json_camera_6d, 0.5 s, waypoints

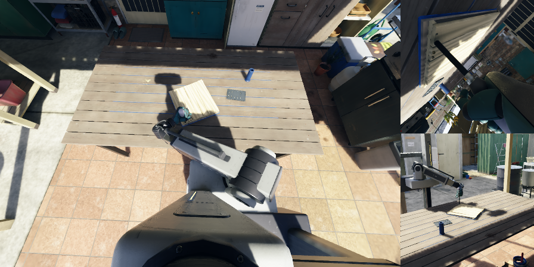R -48 -124 844, 99 -13 8, -15 -85 51, 0, tips 36 65 102, 19 32 74, 5 29 74, -8 26 69, -20 27 70. Base. Camera 884, 0 -36 -93
{"arm": {"position": [-0.048, -0.124, 0.844], "rotation": [0.000, 0.514, 0.858, -0.148, -0.848, 0.509], "gripper": 0.000, "thumb": [0.036, 0.065, 0.102], "index": [0.019, 0.032, 0.074], "middle": [0.005, 0.029, 0.074], "ring": [-0.008, 0.026, 0.069], "little": [-0.020, 0.027, 0.070]}, "base": [0.000, 0.000, 0.000]}

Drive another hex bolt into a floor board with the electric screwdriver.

{"arm": {"position": [-0.048, -0.125, 0.843], "rotation": [-0.008, 0.509, 0.861, -0.147, -0.852, 0.502], "gripper": 0.000, "thumb": [0.034, 0.068, 0.100], "index": [0.019, 0.031, 0.073], "middle": [0.005, 0.029, 0.073], "ring": [-0.009, 0.029, 0.054], "little": [-0.017, 0.027, 0.051]}, "base": [0.000, 0.000, 0.000]}
